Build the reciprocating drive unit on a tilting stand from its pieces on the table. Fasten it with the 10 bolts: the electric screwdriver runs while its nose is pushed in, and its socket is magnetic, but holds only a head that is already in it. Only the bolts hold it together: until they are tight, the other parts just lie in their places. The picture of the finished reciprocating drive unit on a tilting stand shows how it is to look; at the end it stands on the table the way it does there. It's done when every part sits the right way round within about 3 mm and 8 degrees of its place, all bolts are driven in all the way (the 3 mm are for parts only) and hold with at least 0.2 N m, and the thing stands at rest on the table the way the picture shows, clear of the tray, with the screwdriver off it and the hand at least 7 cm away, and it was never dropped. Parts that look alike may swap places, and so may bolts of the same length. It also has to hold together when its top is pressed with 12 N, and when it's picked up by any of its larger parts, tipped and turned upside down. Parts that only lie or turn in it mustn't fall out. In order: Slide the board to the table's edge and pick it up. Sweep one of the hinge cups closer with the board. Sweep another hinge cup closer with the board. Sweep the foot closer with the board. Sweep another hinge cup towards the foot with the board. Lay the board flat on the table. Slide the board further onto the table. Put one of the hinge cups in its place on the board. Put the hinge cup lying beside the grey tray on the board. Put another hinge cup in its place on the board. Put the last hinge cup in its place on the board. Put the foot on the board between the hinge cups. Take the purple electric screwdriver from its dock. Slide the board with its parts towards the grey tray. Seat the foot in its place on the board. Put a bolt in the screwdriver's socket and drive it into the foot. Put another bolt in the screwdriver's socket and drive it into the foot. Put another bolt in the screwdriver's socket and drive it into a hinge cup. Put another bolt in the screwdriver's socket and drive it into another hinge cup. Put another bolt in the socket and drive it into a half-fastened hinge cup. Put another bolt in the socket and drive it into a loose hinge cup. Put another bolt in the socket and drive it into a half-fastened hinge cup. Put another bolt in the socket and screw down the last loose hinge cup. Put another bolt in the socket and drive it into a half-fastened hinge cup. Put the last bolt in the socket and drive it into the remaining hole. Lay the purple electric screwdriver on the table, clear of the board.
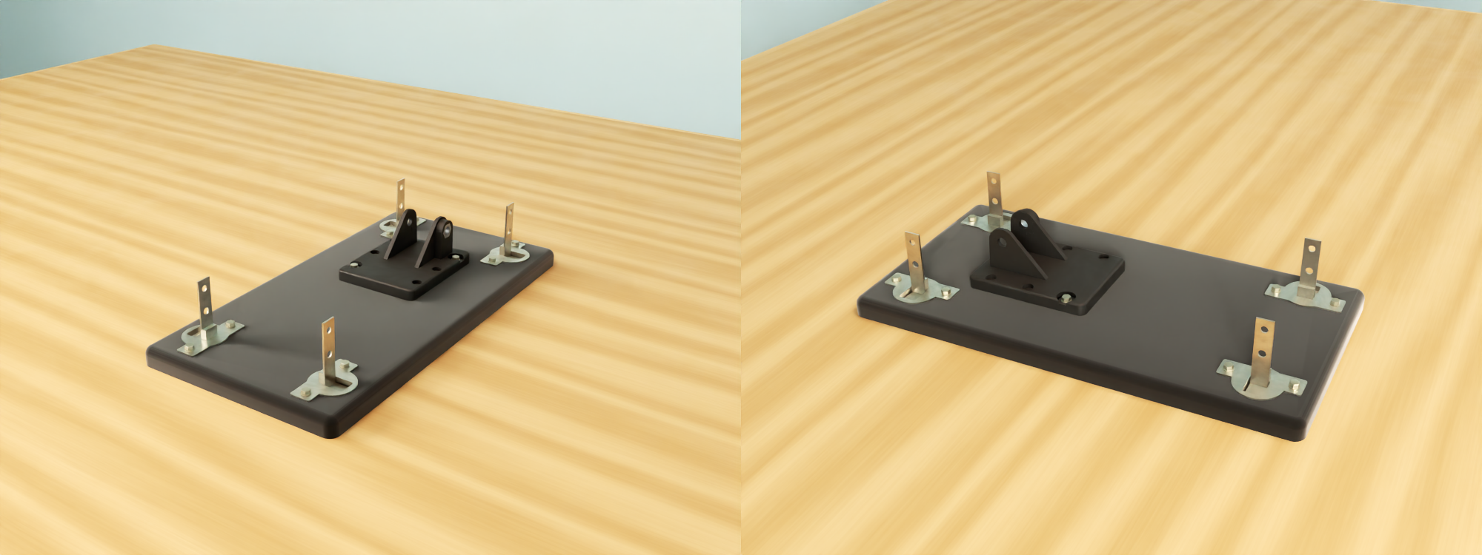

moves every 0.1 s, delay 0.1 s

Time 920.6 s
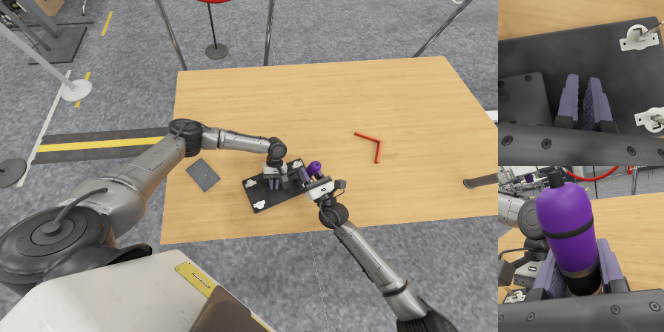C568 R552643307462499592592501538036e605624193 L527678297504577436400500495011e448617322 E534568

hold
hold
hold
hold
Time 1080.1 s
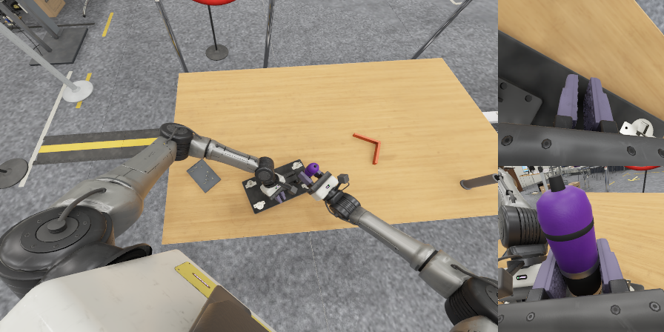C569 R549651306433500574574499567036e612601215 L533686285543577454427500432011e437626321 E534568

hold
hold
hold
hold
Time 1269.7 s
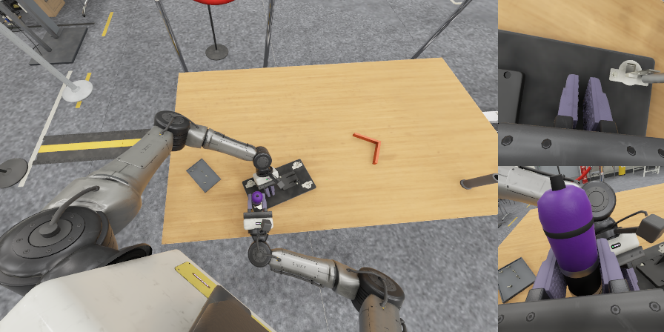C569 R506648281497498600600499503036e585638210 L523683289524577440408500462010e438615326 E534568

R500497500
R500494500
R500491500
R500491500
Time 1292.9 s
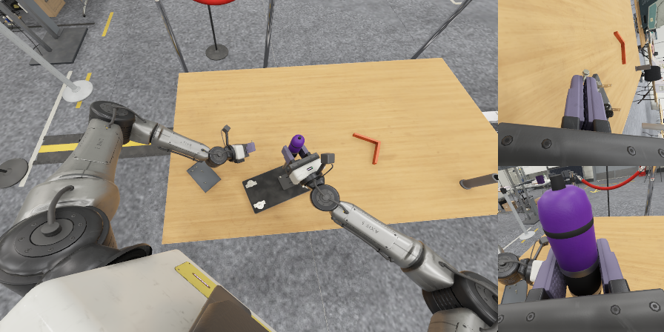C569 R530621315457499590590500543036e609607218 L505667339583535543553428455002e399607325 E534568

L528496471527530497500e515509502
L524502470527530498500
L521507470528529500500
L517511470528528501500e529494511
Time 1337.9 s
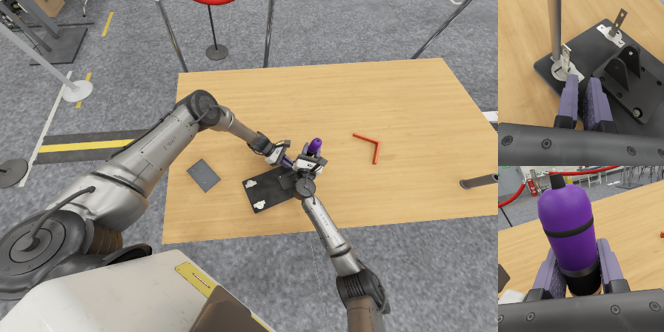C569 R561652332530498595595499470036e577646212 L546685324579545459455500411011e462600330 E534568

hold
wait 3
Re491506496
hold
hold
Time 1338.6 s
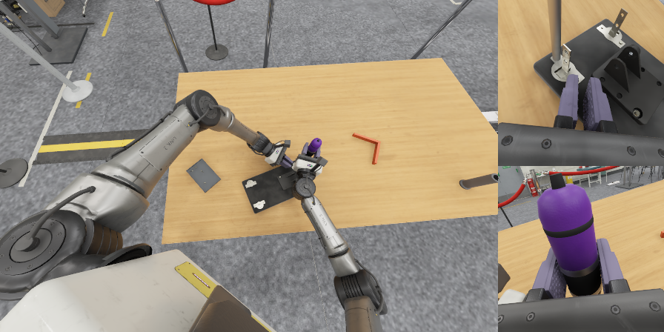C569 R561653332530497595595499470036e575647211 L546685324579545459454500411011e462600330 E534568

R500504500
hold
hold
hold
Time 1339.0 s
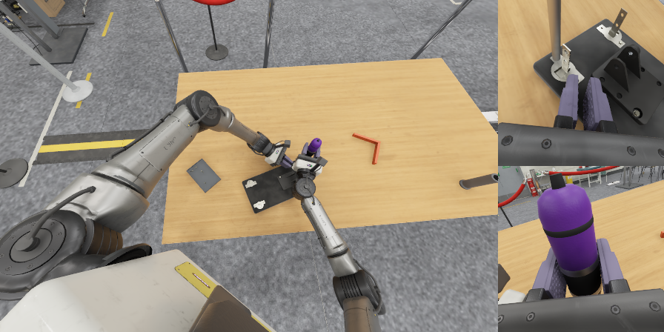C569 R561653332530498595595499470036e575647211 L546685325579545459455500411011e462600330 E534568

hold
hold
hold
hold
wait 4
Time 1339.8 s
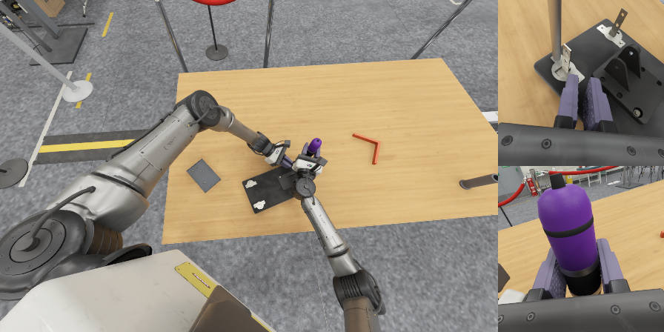C569 R561653332530498595595499470036e575647211 L546685324579545459455500411011e462600330 E534568

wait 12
L500501500
L500502500
L499503500
hold
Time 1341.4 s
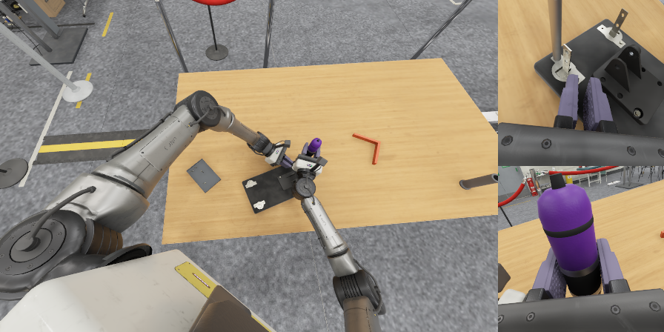C569 R561653332530498595595499470036e575647211 L546685325579545459454500411011e462601330 E534568

hold
hold
hold
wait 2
R500502499
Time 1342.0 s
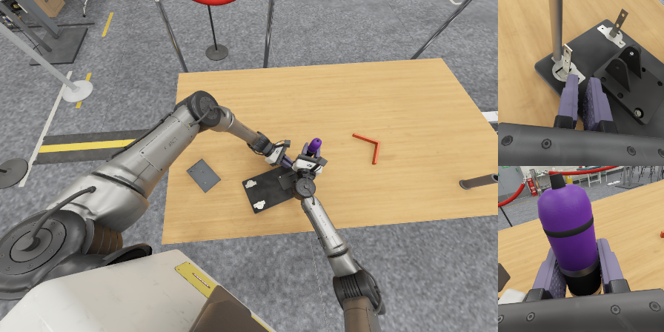C569 R561653332530498595595499470036e575647211 L546685325580545459454500411011e462601330 E534568

R500501499
R500499499
R500498499
R500497499
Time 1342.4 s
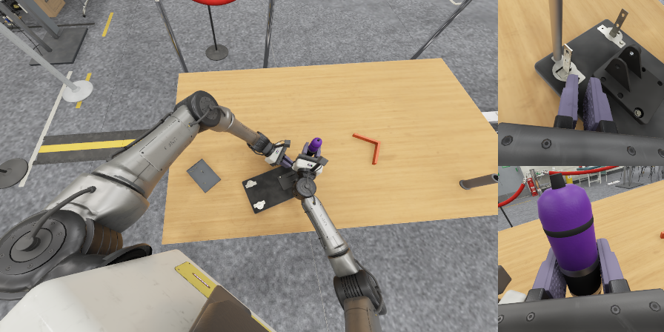C569 R562652332530498595595499470036e576647211 L546685325580545459454500411011e462601330 E534568

R500496499
R500493499
R500491500
R500491500
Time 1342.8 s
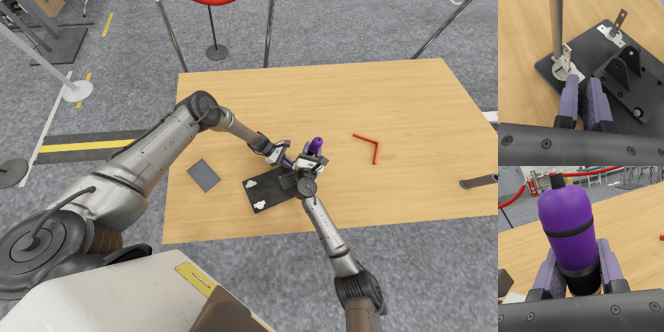C569 R562650332530498595595499470036e576647211 L546685325580545459454500411011e462601330 E534568

R500491500
hold
hold
R499500500
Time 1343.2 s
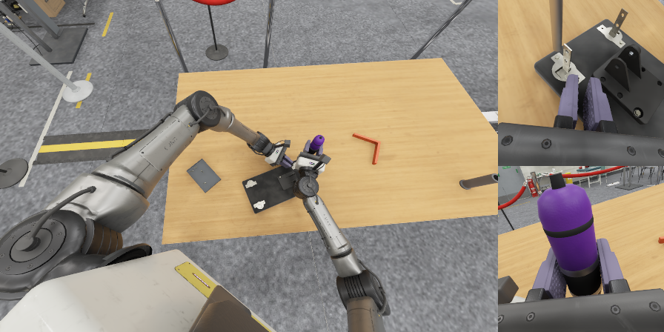C569 R562647332530498595595499470036e577646211 L546685325580545459454500411011e462601330 E534568

hold
hold
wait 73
R500499500
R500496500 L499502499
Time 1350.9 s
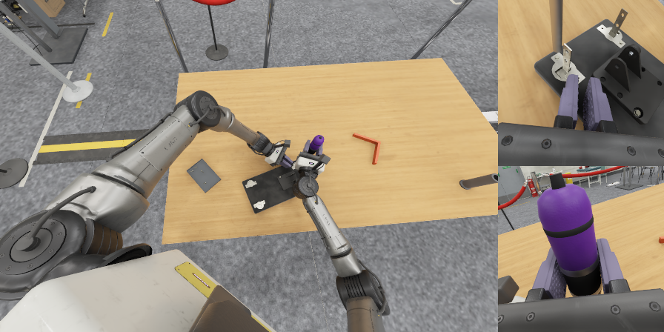C569 R561647332530498595595499470036e577646211 L546685325580545459454500411011e462601330 E534568

R500491500 L500499499
R500485500 L500494499
R499479500500499500500 L500486500
R496475499500497500500 L500478501499499499500
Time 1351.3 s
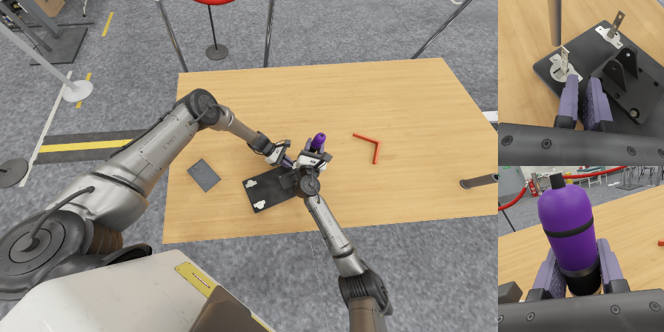C569 R561643332530498595595499470036e579645212 L546684324579545459455500411011e461599330 E534568

R490473496501493500500 L500473502497497498500
R484478491501489500500 L499471503492491496500
R479482489500485500500 L497472504486486494500
R475486486500482500500 L494475509481479491500
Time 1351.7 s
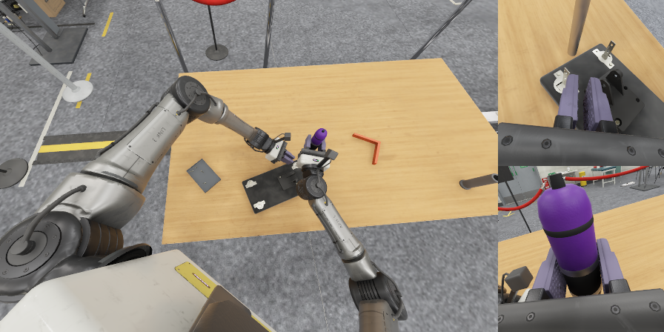C569 R555632328515498599599499485036e586640210 L545671325586536465466491406011e452594334 E534568

R474487486500481500500 L492479515477474490500
R472488486500481500500 L487484521476470490500
R472488486500481500500 L483488527477468491500
R473489486500481500500 L476493531479468494500
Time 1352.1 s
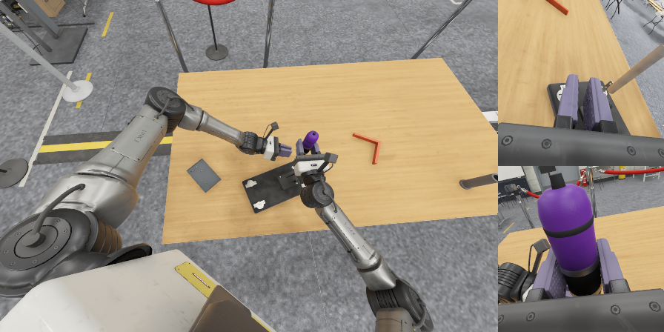C569 R544627323490498600600499510036e593635208 L541664332598518492498465406011e436602334 E534568

R475490487500481500500 L472497532480468496500
R479491488500483501500 L469502530481470498500
R482491489500486501500 L466506528482471499500
R486492492500490500500 L463509525483472502500
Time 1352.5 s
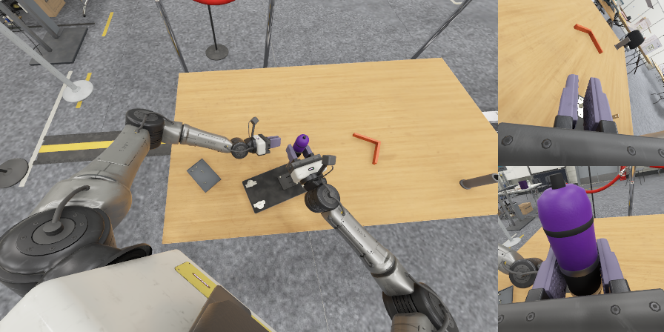C569 R533623316463498593593500537036e600627208 L527663347592517536538437433011e414616326 E534568

R490494495500493500500 L458514522482472505500
R495497498500496500500 L455517516481473506500
L455519510481475507500
L454521504480476509500
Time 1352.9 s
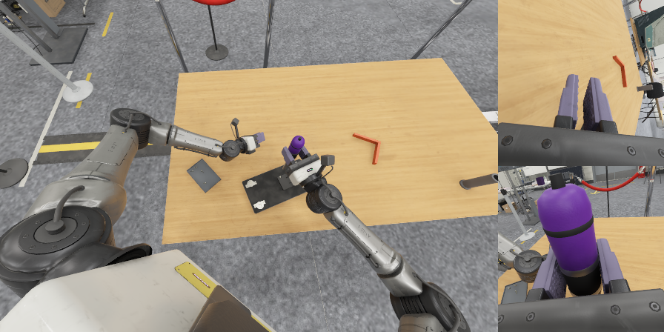C569 R530622315457498590590500543036e601625209 L510669353573535559561428467011e407613325 E534568

R500499500 L452521500479478510500
L452520493479480511500
L453518487479482511500e485484501
L456516481479484511500
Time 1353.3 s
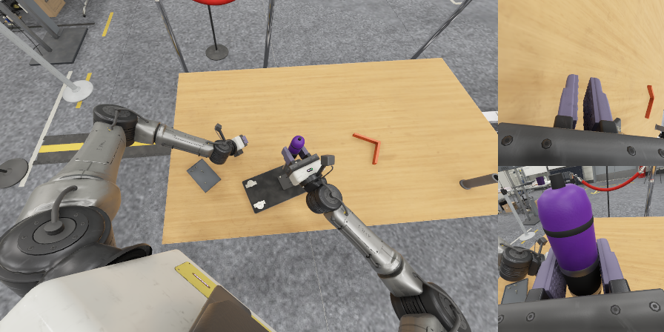C569 R530622315457498590590500543036e602625209 L490677352545563563576435510011e400608325 E534568

L458515477478486511500
L460512472477488511500
L461508468477489510500
L464503464477490509500
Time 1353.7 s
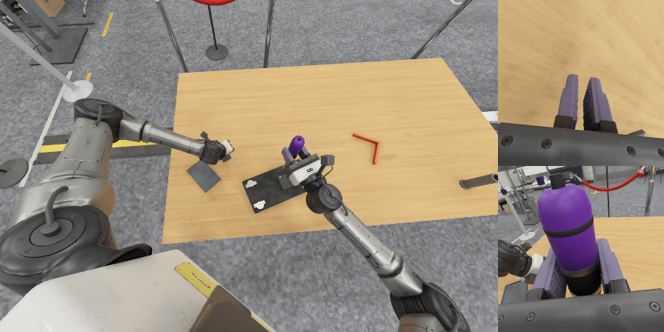C569 R530622315457498590590500543036e601625209 L472683341522587545579457544011e393602324 E534568

L467500461476492508500
L470498460476493508500
L474496461477494507500
L480499467481496505500
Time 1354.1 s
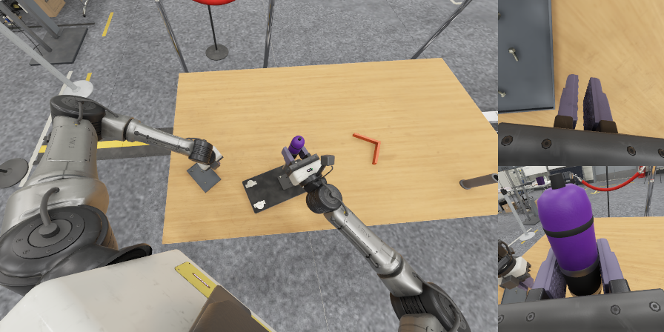C569 R530622315457498590590500543036e602625209 L458683324507599514576485563011e385597322 E534568

L486504476486497503500e496495499
L493510486492498502500
L498514494
L500514497
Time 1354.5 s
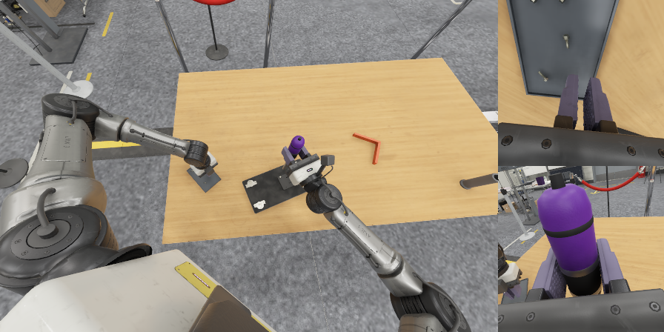C569 R530621315457498590590500543036e602625209 L453686315503600497574500567011e383596321 E534568

L500509499499500500500
L500505501
hold
hold
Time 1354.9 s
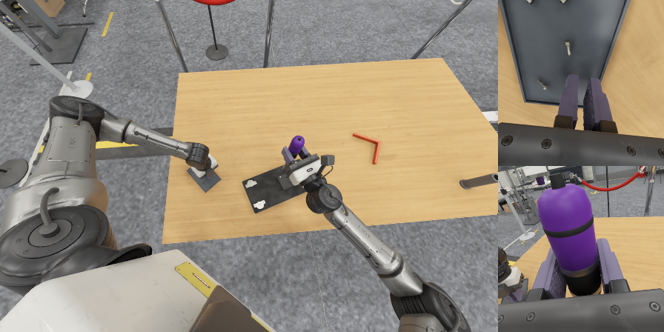C569 R530622315457498590590500543036e602625209 L453689315503600496574501567011e384597321 E534568

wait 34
L500499500
L500498500
L500495500500500500540
L501488500500500500540
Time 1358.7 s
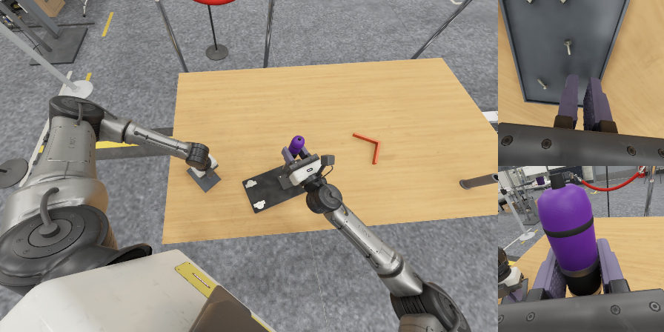C569 R530622315457498590590500543036e602625209 L452688315503600496574501567011e383596321 E534568

L500482500500499500540
L498478500500495502540
L497478499499490504540
L497482498498483506540
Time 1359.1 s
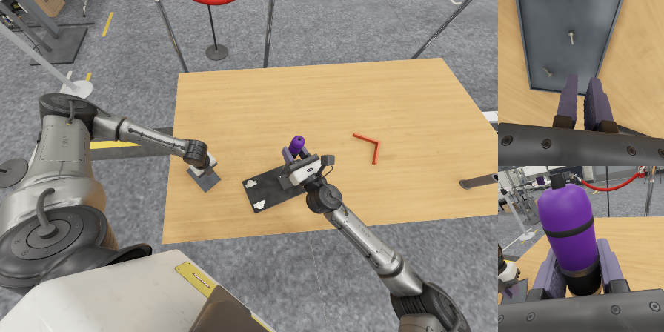C569 R530622315457498590590500543036e602625209 L452681315502600496572501569017e381594320 E534568

L496486499497477508540
L495489499497472509540
L494492499498470510540
L493493498499469512540
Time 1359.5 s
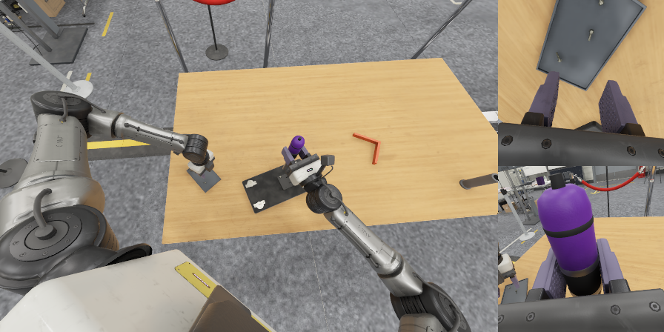C569 R530622315457498590590500543036e602625209 L450674314492599491540512591057e381592321 E534568

L494493497500469513532e506499504
L494492498500469513500
L494492498501470513500
L493493497503470514500
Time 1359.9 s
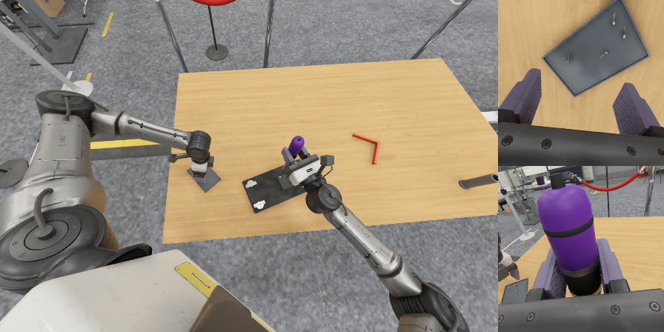C569 R530622315457498590590500543036e601625209 L447671313479596483492515598093e383593322 E534568

L494493497504471514500
L494493498503474513500
L495494499503479511500
L497496499502485508500
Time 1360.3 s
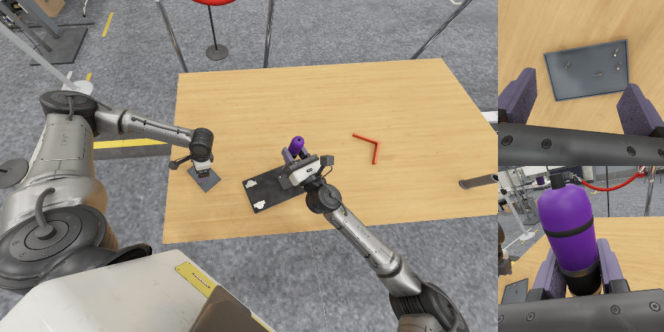C569 R530622315457498590590500543036e601625209 L444668311469592477451505587094e384593323 E534568

L498498499501491505500
L499499500501496502500
hold
hold
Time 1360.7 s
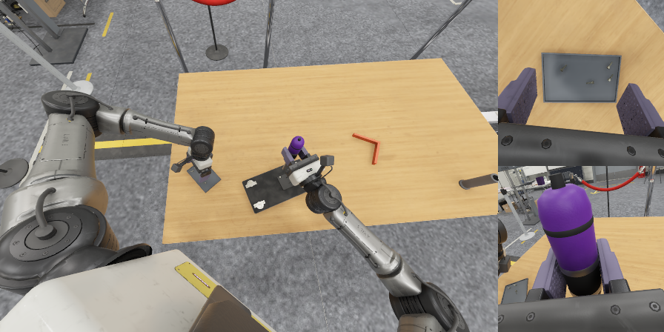C569 R530622315457498590590500543036e601625209 L444667311466591475441500581094e385594323 E534568

hold
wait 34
L500500500500502499460
L500502501499505497460
L501505502498510494460
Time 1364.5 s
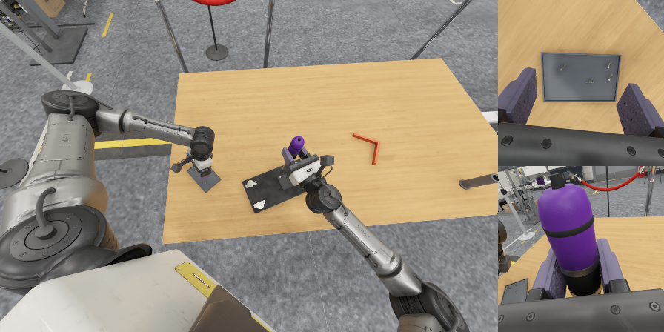C569 R530622315457498590590500543036e601625209 L444667311466591476443500582094e384593322 E534568

L501508503498518490500
L502510503498525486460
L502512504498531483460e491495496
L503514505499535482460
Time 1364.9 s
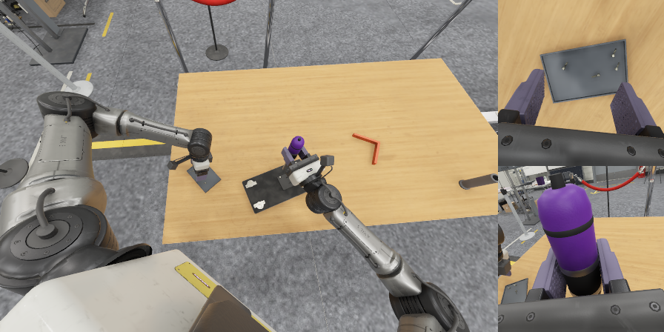C569 R530622315457498590590500543036e601625209 L444671312474595481465509593073e382593321 E534568

L503515506501536482460
L502515505502536483460
L502515505503535485464
L503516505504530488500
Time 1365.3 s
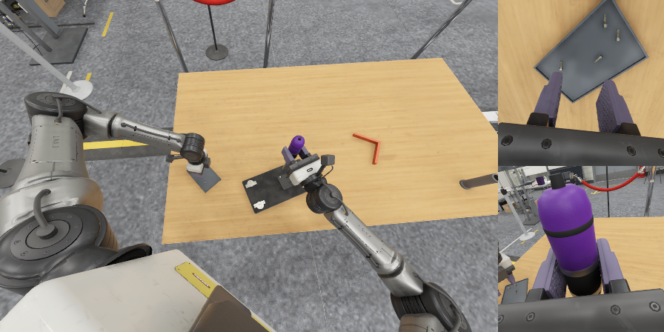C569 R530621315457498590590500543036e602625209 L445677315494599492527510596033e377591318 E534568

L503518504504523491500
L502519503503515494500
L501518502501507497500
L500515501501502499500
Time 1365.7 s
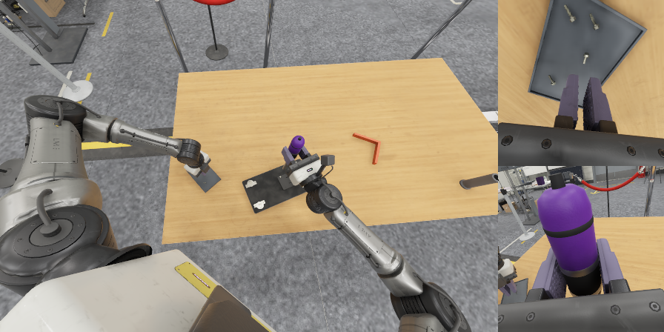C569 R530621315457498590590500543036e602625209 L446685316504600497555501583010e378594318 E534568

L500510500
L500506500
hold
hold
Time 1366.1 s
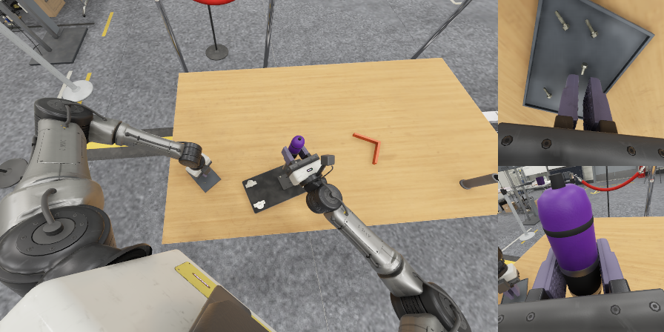C569 R530621315457498590590500543036e602625209 L446689316504600497556500583010e378595318 E534568

L500500500
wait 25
L500501500
L500503500499501499500
L501505500
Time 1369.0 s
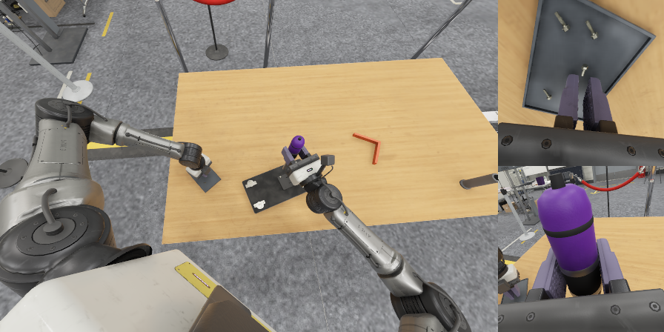C569 R530621315457498590590500543036e602625209 L446690316504600497556500583010e379595318 E534568

L501506500
L500505499
L499504499
L499503500
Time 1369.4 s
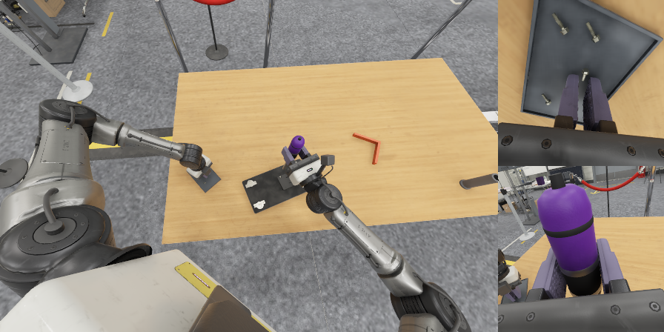C569 R530621315457498590590500543036e602625209 L446692316505600496556500583010e379597318 E534568

L500502501
L500500500
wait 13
L500500501500500500490
hold
hold
hold
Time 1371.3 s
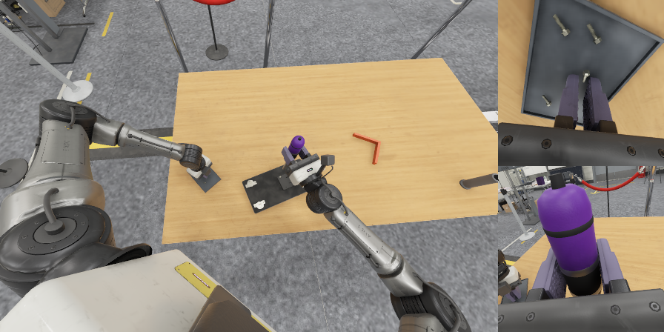C569 R530621315457498590590500543036e602625209 L446692316505600496556500583008e379597318 E534568

hold
hold
L500500500
hold
hold
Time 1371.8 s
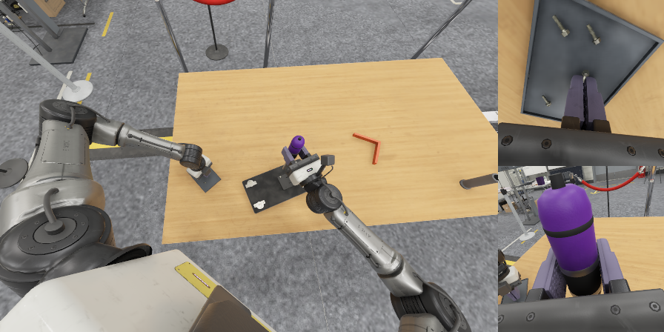C569 R530621315457498590590500543036e602625209 L446692316505600496556500583002e379597318 E534568

hold
hold
L500500500
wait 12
L500499500
L500497500
L500492501
L500485501
L502481504502501500500
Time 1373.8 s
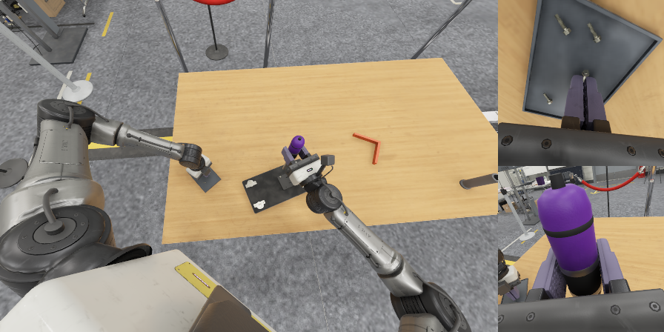C569 R530621315457498590590500543036e602625209 L446689316505600496556500583002e378595317 E534568

L505481510506503499500
L511485519511505497500
L518492527517508495500
L525497535522512493500
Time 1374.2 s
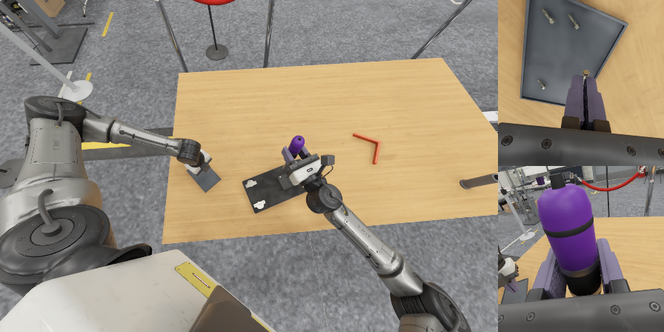C569 R530621315457498590590500543036e602625209 L449682322508599508561489579002e377593318 E534568

L531499539526514492500
L535496539528516491500
L538492536528518490500
L541489530527520489500e514511505
